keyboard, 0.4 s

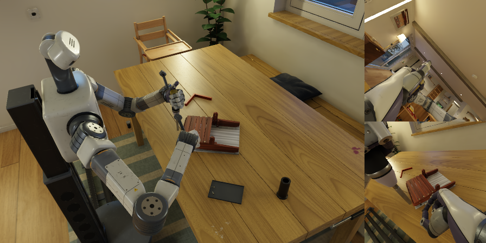R -62 846 911, -55 69 48, 77 20 60, 0, tips 18 41 106, 19 54 107, 6 45 62, -10 43 56, -22 42 51. L -106 622 904, -40 -24 -88, -89 33 32, 0, tips 69 -93 80, 22 -49 86, 5 -42 81, -11 -41 78, -29 -45 74. Base. Camera 1037, -4 63 78, 100 7 0

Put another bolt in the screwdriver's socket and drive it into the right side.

R> f1 w3 i1 q2 j5
